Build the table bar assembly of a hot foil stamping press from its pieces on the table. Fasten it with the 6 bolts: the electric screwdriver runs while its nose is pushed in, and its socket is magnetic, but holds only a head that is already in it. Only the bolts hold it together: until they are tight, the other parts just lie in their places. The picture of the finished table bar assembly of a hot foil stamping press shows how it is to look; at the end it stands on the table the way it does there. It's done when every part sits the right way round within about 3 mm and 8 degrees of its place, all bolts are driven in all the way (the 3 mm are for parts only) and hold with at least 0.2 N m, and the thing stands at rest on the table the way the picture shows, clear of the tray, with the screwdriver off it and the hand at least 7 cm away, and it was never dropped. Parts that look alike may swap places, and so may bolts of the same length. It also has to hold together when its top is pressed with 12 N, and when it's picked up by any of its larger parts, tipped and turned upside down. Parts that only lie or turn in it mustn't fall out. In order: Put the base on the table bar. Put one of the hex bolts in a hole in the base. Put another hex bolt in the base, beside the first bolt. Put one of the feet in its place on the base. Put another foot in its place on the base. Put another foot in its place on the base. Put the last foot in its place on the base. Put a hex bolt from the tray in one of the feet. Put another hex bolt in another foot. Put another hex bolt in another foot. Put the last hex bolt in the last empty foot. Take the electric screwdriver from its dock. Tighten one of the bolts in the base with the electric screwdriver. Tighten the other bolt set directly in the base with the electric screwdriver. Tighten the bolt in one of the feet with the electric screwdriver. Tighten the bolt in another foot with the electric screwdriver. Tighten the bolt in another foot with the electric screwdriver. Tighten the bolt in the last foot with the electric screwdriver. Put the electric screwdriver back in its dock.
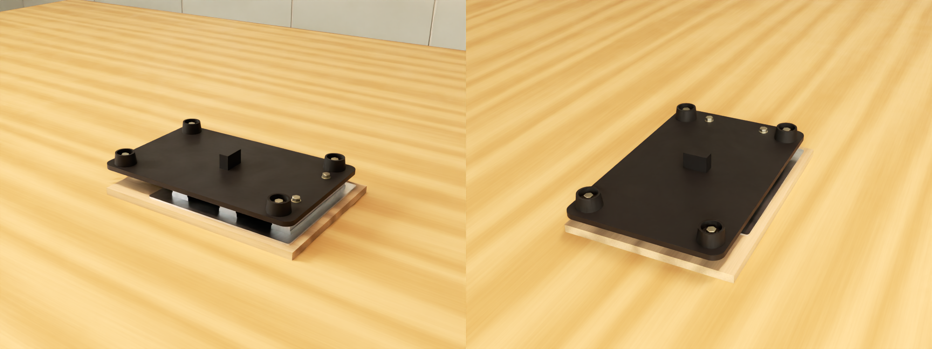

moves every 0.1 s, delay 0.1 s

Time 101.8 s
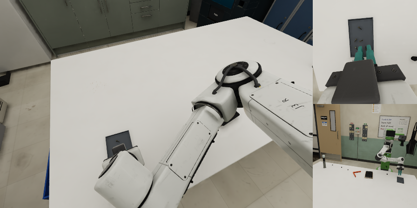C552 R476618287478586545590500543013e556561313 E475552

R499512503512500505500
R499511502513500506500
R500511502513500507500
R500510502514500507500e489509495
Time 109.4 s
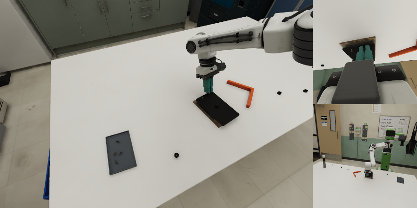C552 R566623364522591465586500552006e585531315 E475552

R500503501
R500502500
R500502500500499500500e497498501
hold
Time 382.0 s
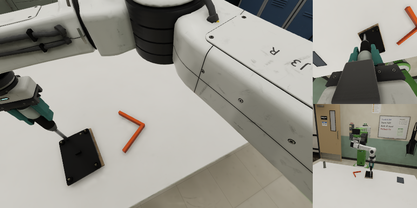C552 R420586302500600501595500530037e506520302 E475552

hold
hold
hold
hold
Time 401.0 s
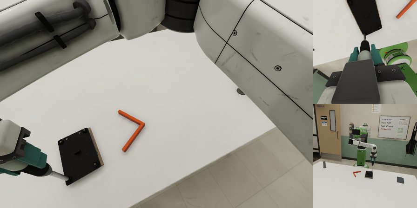C552 R435580269499600500595500530037e513509304 E475552

R500501500
R500501500
hold
R501500500
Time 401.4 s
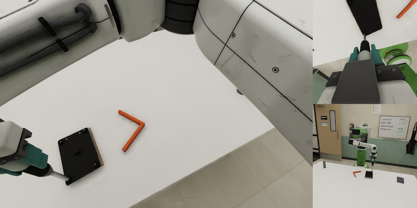C552 R435581269499600500595500530037e513510304 E475552

R501500500
R500500500
R500501500
hold
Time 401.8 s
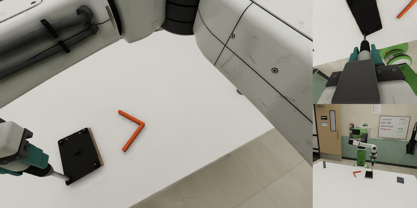C552 R435581269499600500595500530037e513510305 E475552

R500502500
R500503500
R500504500
R501504499
hold
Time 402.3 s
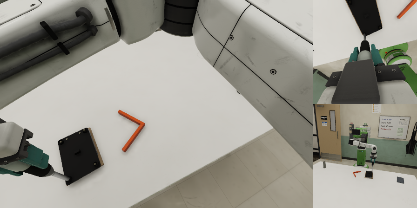C552 R435582269500600500595500530037e513510304 E475552

hold
R501503500
hold
hold
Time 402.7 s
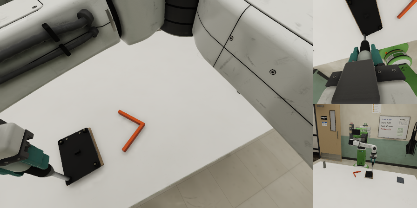C552 R435582269499600501595500530037e513510305 E475552

R501503499
hold
hold
hold
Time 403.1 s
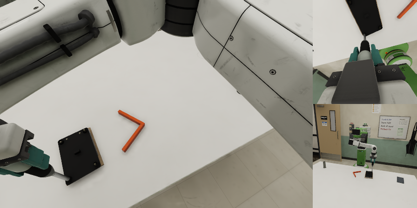C552 R435582269499600501595501530037e513511305 E475552

R500503500
hold
hold
hold
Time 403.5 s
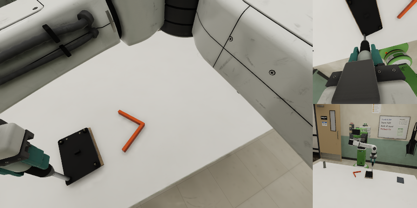C552 R435582269499600501595500530037e513511304 E475552

hold
hold
R501504499
hold
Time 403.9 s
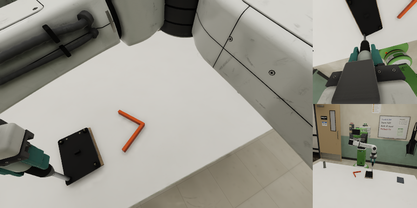C552 R435582269499600501595500530037e513511304 E475552

hold
R500503500
hold
hold
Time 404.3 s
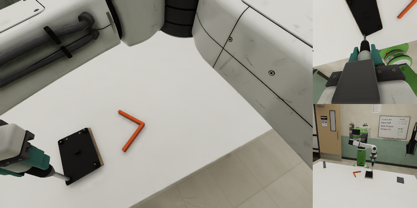C552 R435582269499600501595500530037e513511305 E475552

R501503499
hold
hold
R500503500
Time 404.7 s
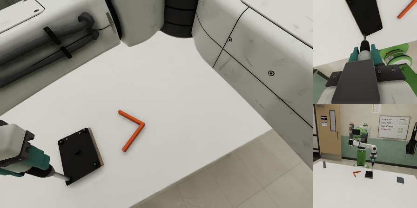C552 R435583269499600501595500530037e513511305 E475552

hold
hold
hold
hold
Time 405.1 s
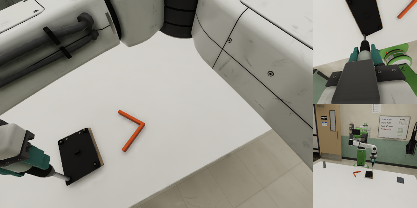C552 R435583269500600501595500530037e513511304 E475552

hold
R501504500
hold
hold
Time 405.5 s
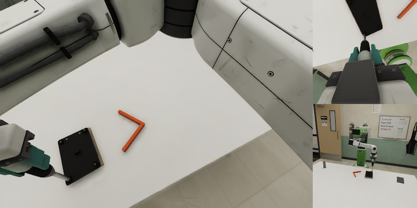C552 R435583269499600501595500530037e513511305 E475552

R500503499
hold
hold
hold
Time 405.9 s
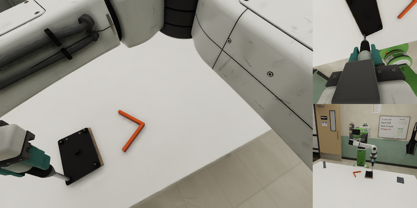C552 R435583269499600501595500531037e513511305 E475552

hold
hold
hold
hold
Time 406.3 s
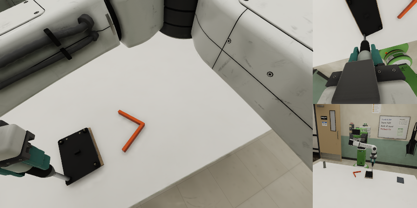C552 R435583269500600501595500530037e513511304 E475552

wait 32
R501496500
R501486499
R510483506e511488503
R524484517
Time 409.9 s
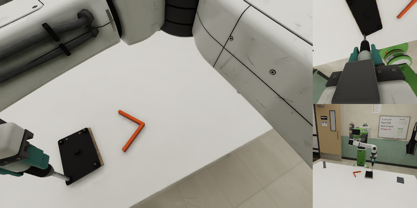C552 R435581269499600501595500530037e513510304 E475552

R532490526
R532494526e536493514
R527499521500500499500
R521503516
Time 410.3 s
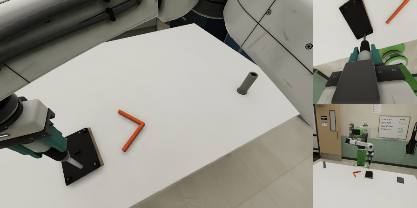C552 R447576278499600500595501530037e527506310 E475552

R513503509
R506501503
hold
hold
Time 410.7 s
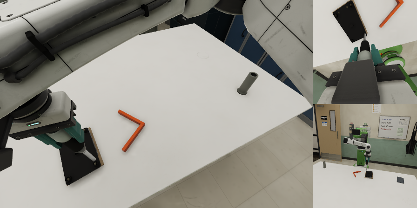C552 R453577282500600501595500530037e533506312 E475552

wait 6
R500500498
R500501496
R500502495
R501502495
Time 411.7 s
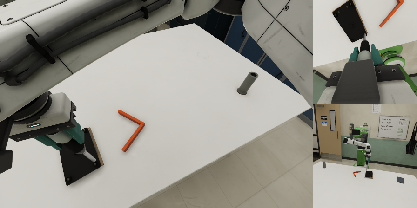C552 R453578282500600501595500530037e533507312 E475552

R501502496
R501502498
R500501500
R500501500
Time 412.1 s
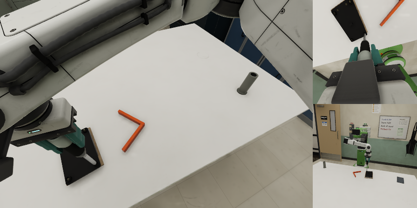C552 R453579280500600501595500530037e532507312 E475552

R500500500
R501500500
R501500500
hold
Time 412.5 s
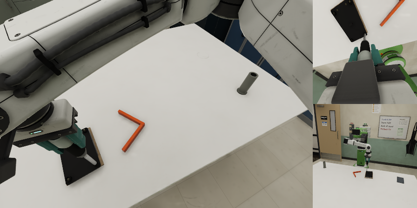C552 R453580280500600501595500530037e532508312 E475552

R500501500
R501502501
R501503501
R501504500
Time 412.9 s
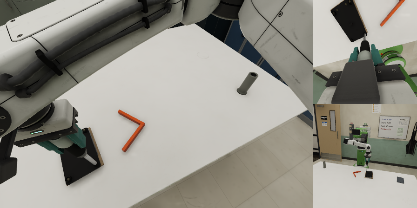C552 R453580280500600500595500530037e532508312 E475552

R500504500
R500504500
R501504500
R500504500
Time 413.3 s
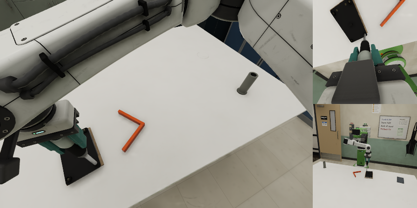C552 R453581280500600500595500530037e532509312 E475552

R500504500
hold
R501503499
hold
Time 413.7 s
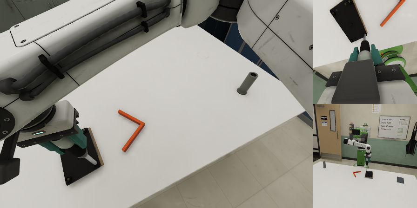C552 R453582280500600500595500530037e532509312 E475552

hold
hold
R501504500
hold
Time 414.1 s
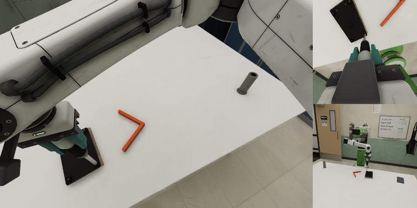C552 R453582280500600501595500530037e532509312 E475552

R500503500
hold
hold
R500504500
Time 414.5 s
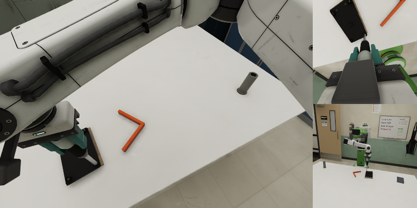C552 R453582280500600501595500530037e532509312 E475552

hold
hold
hold
R501503500
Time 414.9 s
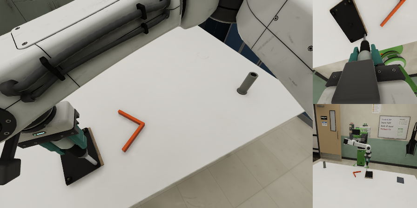C552 R453582280500600500595500530037e532509312 E475552

hold
hold
Re499498499
hold
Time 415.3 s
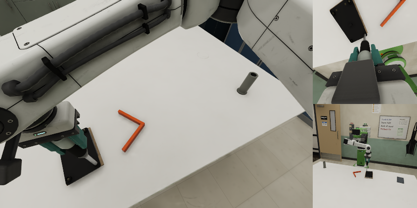C552 R453582280500600500595500530037e532509313 E475552

R500503499
hold
hold
hold
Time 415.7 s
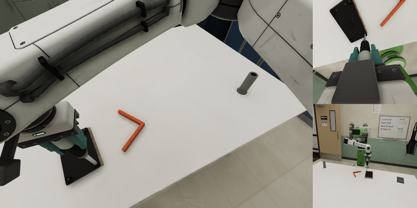C552 R453582280500600501595500530037e532508312 E475552

R501503500
hold
hold
R500504499
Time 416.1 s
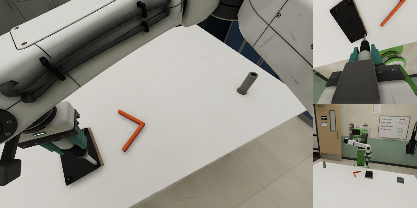C552 R453582280500600501595500530037e532508312 E475552

hold
hold
R501503500
hold
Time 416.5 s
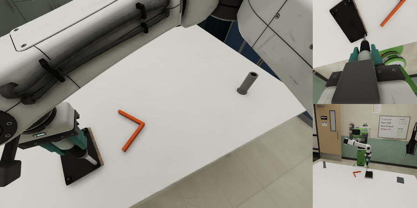C552 R453582280500600501595500530037e531508312 E475552

hold
R500504500
hold
hold
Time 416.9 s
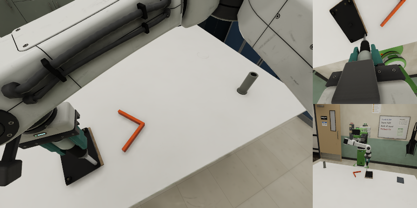C552 R453582280500600501595500530037e532509312 E475552

hold
hold
hold
hold
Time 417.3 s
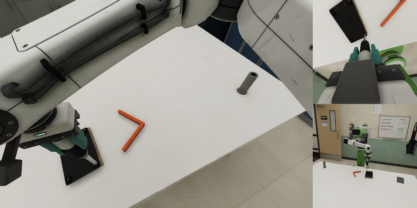C552 R453583280500600501595500530037e532509312 E475552

hold
hold
hold
hold
